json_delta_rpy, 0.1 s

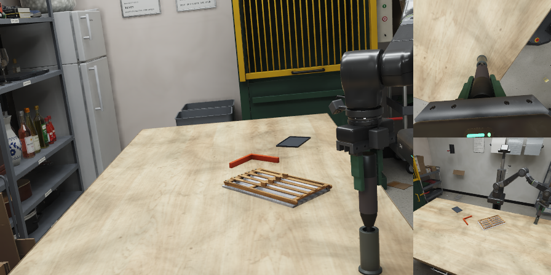R 414 584 957, -1 2 -100, -84 -54 0, 36. Base. Camera 612 1558 1312, 11 -97 -24, -99 -9 -11

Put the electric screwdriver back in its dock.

{"arm": {"position": {"x": 0.4, "y": 0.1, "z": -1.8}, "grip": 0.24}}
